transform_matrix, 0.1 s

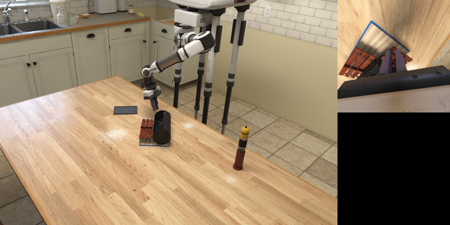R 624 179 78, -6 26 -96, -97 -23 0, 11. Base. Camera 1571 1298 891, -60 -63 -50, -74 67 4
matrix: 0.216 -0.974 -0.063 0.624 -0.938 -0.225 0.264 0.179 -0.271 0.002 -0.962 0.078; gripper: 0.011
base: 0.000 0.000 0.000

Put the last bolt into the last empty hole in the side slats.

matrix: 0.110 -0.994 -0.021 0.629 -0.981 -0.112 0.161 0.169 -0.162 0.003 -0.987 0.081
